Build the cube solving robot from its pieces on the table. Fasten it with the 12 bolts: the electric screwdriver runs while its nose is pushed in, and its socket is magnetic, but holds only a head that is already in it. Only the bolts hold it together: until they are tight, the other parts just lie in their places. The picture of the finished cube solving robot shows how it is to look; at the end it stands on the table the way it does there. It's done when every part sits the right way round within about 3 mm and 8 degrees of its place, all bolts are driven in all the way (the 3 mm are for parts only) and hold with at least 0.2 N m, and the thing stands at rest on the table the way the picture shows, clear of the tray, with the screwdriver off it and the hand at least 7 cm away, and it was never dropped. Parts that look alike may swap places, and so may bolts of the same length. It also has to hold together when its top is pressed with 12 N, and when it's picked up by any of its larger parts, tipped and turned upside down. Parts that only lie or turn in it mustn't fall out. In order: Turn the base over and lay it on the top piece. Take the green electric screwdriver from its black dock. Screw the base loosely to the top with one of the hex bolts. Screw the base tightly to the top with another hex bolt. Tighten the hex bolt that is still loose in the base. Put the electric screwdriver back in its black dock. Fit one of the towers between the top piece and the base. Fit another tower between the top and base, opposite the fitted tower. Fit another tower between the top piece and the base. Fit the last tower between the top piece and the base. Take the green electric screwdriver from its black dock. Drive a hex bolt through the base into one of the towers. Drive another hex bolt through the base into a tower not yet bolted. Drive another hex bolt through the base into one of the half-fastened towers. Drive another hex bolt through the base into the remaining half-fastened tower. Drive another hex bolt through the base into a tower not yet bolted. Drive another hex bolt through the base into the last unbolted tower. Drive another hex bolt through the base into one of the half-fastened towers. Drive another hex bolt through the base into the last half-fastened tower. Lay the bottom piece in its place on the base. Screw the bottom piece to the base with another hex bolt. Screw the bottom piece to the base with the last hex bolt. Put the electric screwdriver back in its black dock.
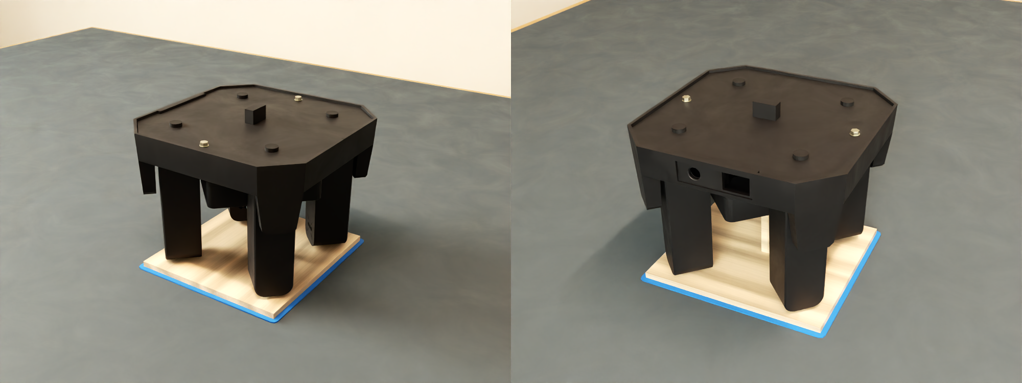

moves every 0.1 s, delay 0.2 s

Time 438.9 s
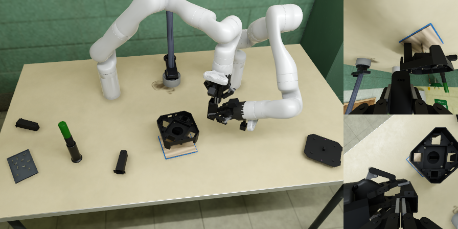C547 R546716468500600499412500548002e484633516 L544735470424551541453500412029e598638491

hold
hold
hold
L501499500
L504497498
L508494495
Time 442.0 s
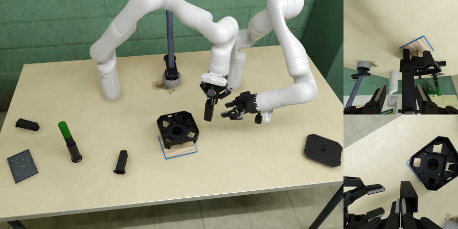C547 R541716466500600499405500532002e481631515 L556726467429564530462501408053e599631500

R473500492500473500500e467489483 L516487511493486475500e468467565
R477499493500477500500e472492486 L514489510495488478500e470477553
R480499494500481500500e476494487 L512490509497489480500e474485543
R481500495500482500500e477495488 L510490508498490480500
R479500494500480500500e476496487 L511490507498490481500e484492533
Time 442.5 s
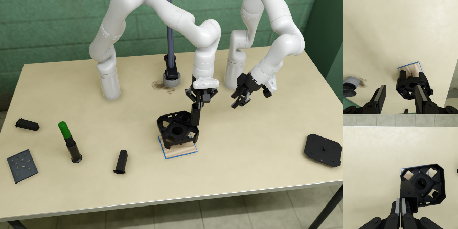C547 R527716462500600499401500485002e464624506 L564720473459591506488501401053e583610533

R477499493501478500500e473497485 L511491507499491482500
R476500492501477500500e471499483 L511491508500491483500e489496522
R475499492500476500500e468500482 L509492507500492484500
R471500491500473500500e464502480 L508494505500494487500
R470501490500471500500e463503480 L506496503501495490500
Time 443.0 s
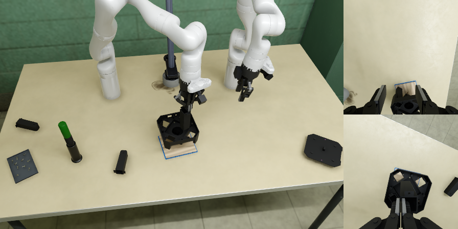C547 R515716458500600499415500447002e450622498 L570715477488599500506501400053e575606549

R473504491501474500500 L503497502
R478508494501479500500
R485513496500486501500
R491514497500492501500 L500500500500500499500
R498511499 L500500500
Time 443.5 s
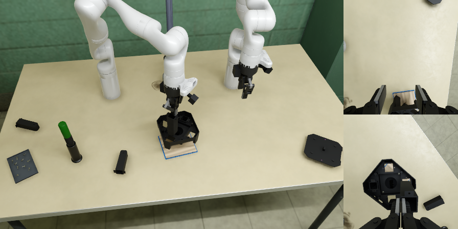C547 R502718454501600499447500415002e434623490 L572714479500600500512500401053e574606552

R499507499
R500503499
hold
R500500500
hold
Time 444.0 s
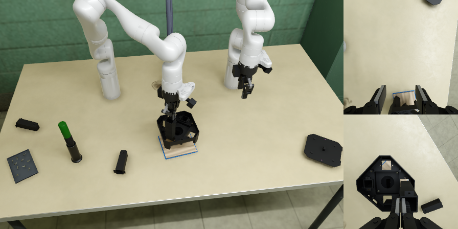C547 R500723453500600500451500413002e433624488 L572714479500600500512500401053e574606552

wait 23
R500502500
R500503500
R499505500500500499500
R499505499
R499505499
R500504500
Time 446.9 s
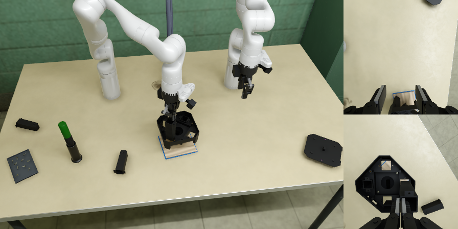C547 R500725453500600499451500413002e432624488 L572714479500600500512500401053e574606552

R500503500
R500502500
R500502500
R500502500
R500502500
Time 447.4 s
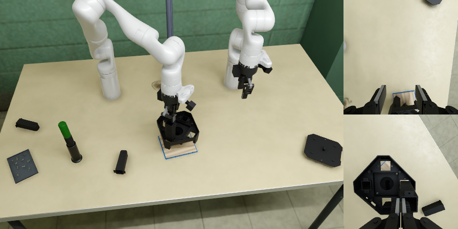C547 R500726453501600499451500413002e432624488 L572714479500600500512500401053e574606552

R500502500
R500502500
R500502500
R500502500
hold
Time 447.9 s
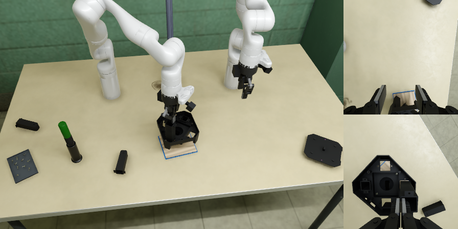C547 R500727453501600499451500413002e432625487 L572714479500600500512500401053e574606552

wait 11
R500502500
R500505500
R500510500
R500515500
R500519499e501507491
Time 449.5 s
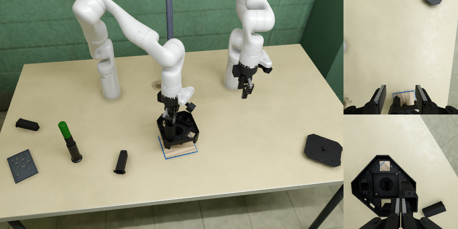C547 R500729453501600499451500413002e432625487 L572714479500600500512500401053e574606552

R500521500
R500523500
R501523500
R501522500
R500520500
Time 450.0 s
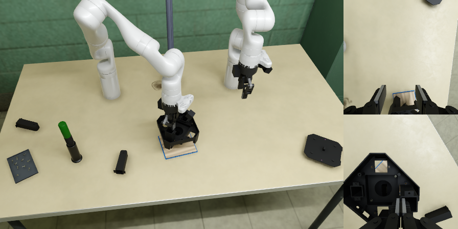C547 R500739453501600500451500413002e434628483 L572714479500600500512500401053e574606552

R500517500
R500514500
R500511500
R500507499
R500504499
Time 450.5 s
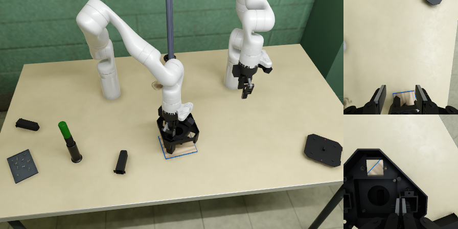C547 R500749453501600500451500413002e436631480 L572714479500600500512500401053e574606552

hold
hold
R500501499500500500514
R500501499500500500504
hold
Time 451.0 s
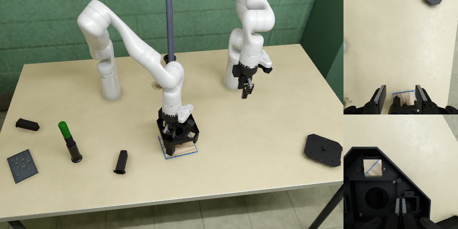C547 R500751453501600500451500413002e436632479 L572714479500600500512500401053e574606552

hold
hold
hold
hold
hold
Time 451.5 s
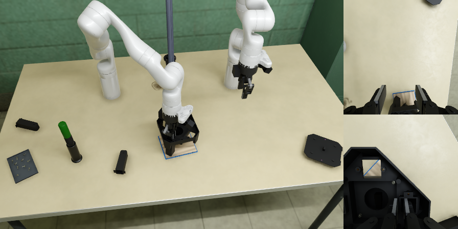C547 R500752453501600500451500413010e437632479 L572714479500600500512500401053e574606552

hold
hold
hold
hold
hold
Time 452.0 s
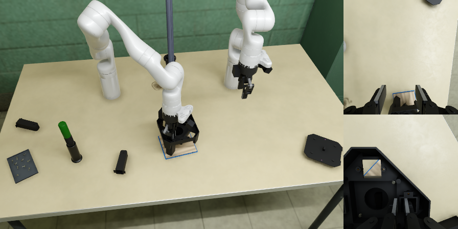C547 R500751453501600500451500413010e436632479 L572714479500600500512500401053e574606552

hold
hold
R500499501
R500496501
R500491500
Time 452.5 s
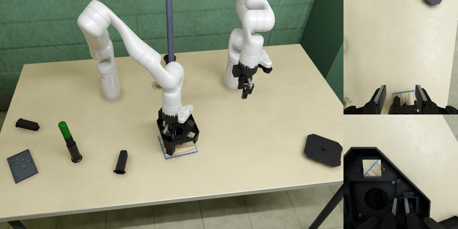C547 R500751453501600500451500413010e436632479 L572714479500600500512500401053e574606552

R500487499
R500482500
R500479501
R500477500
R500479500e494495505
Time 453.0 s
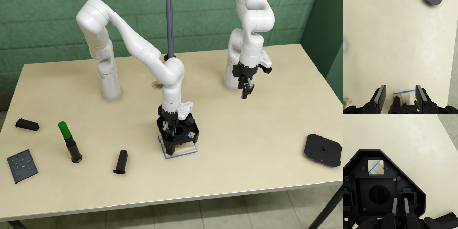C547 R500746453501600500451500413010e435630481 L572714479500600500512500401053e574606552

R500484500
R501490500
hold
hold
R500500500
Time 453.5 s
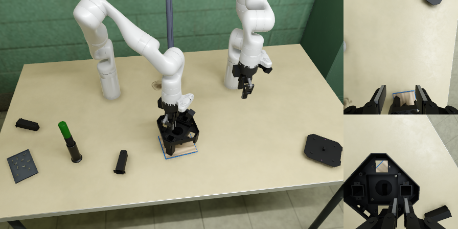C547 R500736453501600499451500413010e433627484 L572714479500600500512500401053e574606552

hold
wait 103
R499500500500501500540
R495498499500503500540
R490496497500507500540
R482496495500513500538
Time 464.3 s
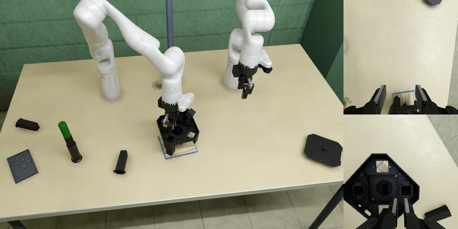C547 R500736453501600500451500413010e433627484 L572714479500600500512500401053e574606552

R475499494500519500500
R467505491500525500500
R462513490501530500500
R461523490501533500500
R464529491500533500500
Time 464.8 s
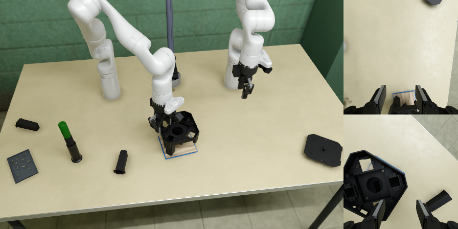C547 R490736450500600499428500430056e428624488 L572714479500600500512500401053e574606552

R468534493500532500500
R472535494500531500500e496506491
R478532496500527500500
R483527496500522500500
R490519498500515500500
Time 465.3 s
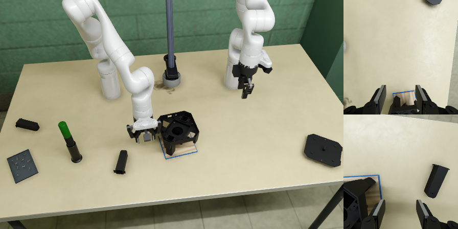C547 R472751445500600501401500484056e424624487 L572714479500600500512500401053e574606552

R494513499500510500500
R497505499
R498502500
hold
R500500500500500500500
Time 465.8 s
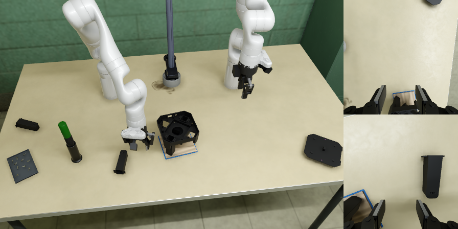C547 R466761444501600501401501510056e425627483 L572714479500600500512500401053e574606552

hold
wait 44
R498500500
R494501500
R487503499
R480505497
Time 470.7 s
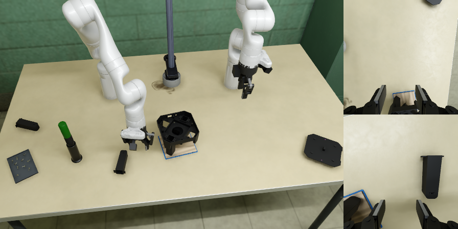C547 R465761444501600501401501510056e425627484 L572714479500600500512500401053e574606552

R473506497
R469507497499500500500
R471510497
R476513498
R484516499
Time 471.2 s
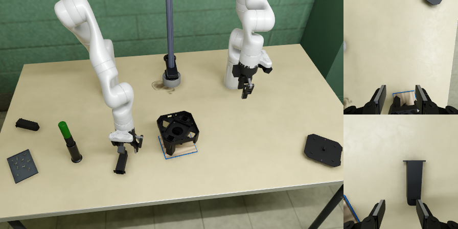C547 R453764442501600500401500510056e419627483 L572714479500600500512500401053e574606552

R492517499
R498516500
R499515500
R500512500
R500508500
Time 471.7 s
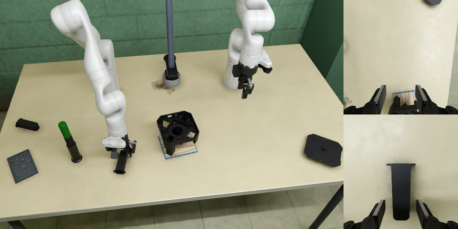C547 R447773441501600500401501510056e416630480 L572714479500600500512500401053e574606552

R500504500
hold
hold
R500500500500500500460
R500500500500500500460
R500500500500500500460
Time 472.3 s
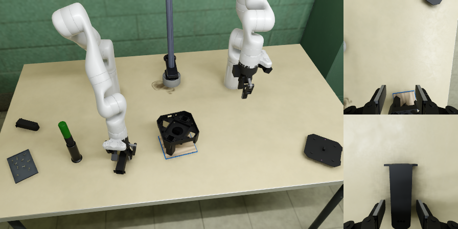C547 R446776441501600500401501510056e417632477 L572714479500600500512500401053e574606552

R500500500500500500460
R500500500500500500490
R500500500500500500490
R500500500500500500490
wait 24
R500498500
R500494500
R500486499
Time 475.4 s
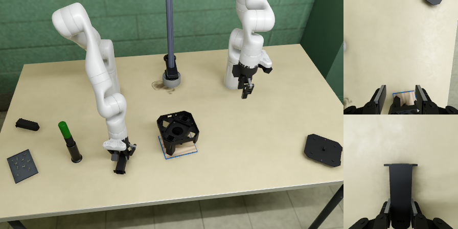C547 R446776441501600500401501510030e417632477 L572714479500600500512500401053e574606552

R500478499
R503472496497496500500
R507469491493492500500e497483522
R512470487488486500500
R516473484483481499500
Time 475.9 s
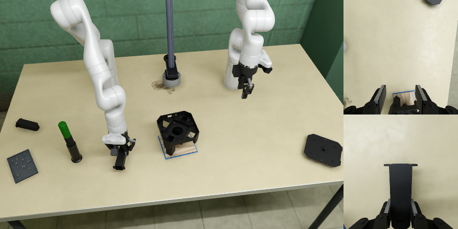C547 R447765440501600497400501506030e416627483 L572714479500600500512500401053e574606552

R520476487481479497500
R521476491481479496500
R521476495481479495500
R518479501483481494500
R514483507486483493500
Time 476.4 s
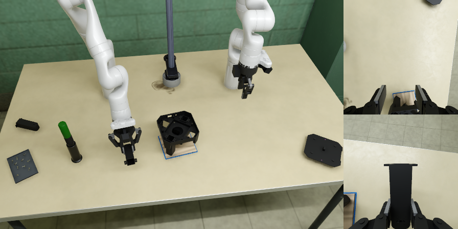C547 R457751434511594468404502471030e416617498 L572714479500600500512500401053e574606552

R512486510487484493500
R512487512488484493500
R510489516489484492500
R507491519489485491500
R507491520490485490500
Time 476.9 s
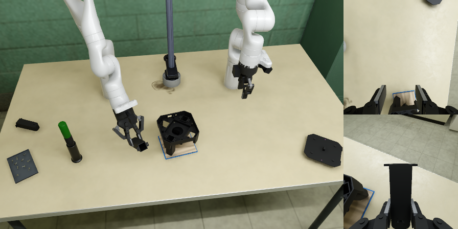C547 R464743438534581453418501442030e413611510 L572714479500600500512500401053e574606552

R506492520490485490500
R505495521491484489500
R504497522492484489500
R503497522492484488500
R503497522493484488500
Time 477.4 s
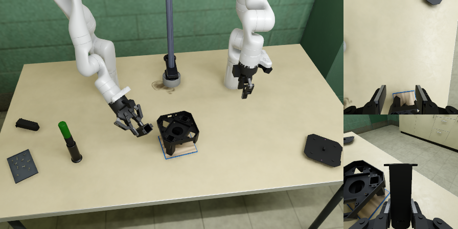C547 R467738449560564453438501422030e403612511 L572714479500600500512500401053e574606552

R500498521494485487500
R499499520495485487500
R498499520495486487500
R498499521496486488500
R498500521497485487500e470534477
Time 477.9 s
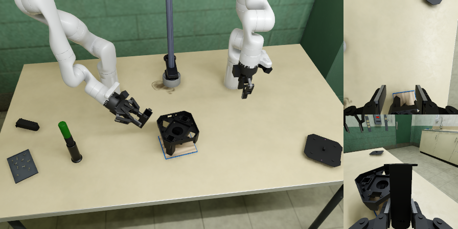C547 R467736461583544466462501407030e382624499 L572714479500600500512500401053e574606552

R497501520497485487500e482533472
R498502521497485487500e489533469
R498502525498483486500e491538466
R497502530499481484500
R496502528500482484500
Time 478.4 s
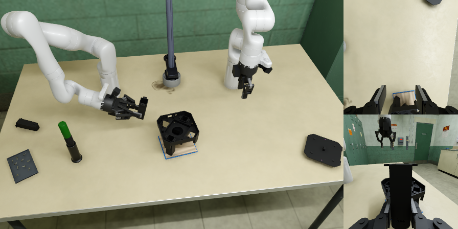C547 R466735473597521488488500401030e368641486 L572714479500600500512500401053e574606552

R497503520500486488500
R498503511500491493500
hold
hold
R501500500
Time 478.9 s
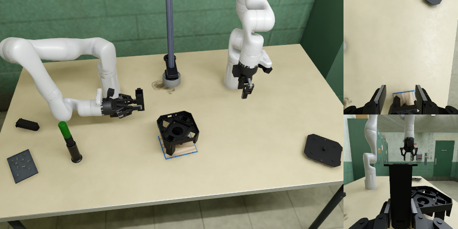C547 R464736483599500512512500401030e362660475 L572714479500600500512500401053e574606552

hold
hold
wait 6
L499500500500501500460
L494500500500503500500
L487499501500505500500
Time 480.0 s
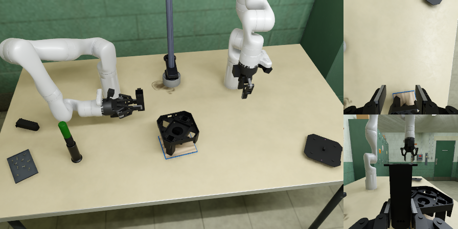C547 R464736483599500512512500401030e362660474 L572714479500600500512500401053e574606552

L474497502500510500500
L463496502500515500500
L453496502500519500500
L449496504500521500500
L446494503500523500500
